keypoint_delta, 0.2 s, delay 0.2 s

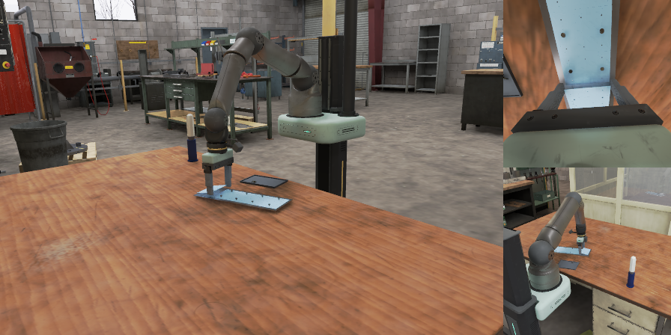R -121 419 1324, -1 100 -1, -54 -1 -84, 89. Base. Camera 1209, -1 26 97, 100 3 0

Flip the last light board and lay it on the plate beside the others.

R500507500496501495501500503
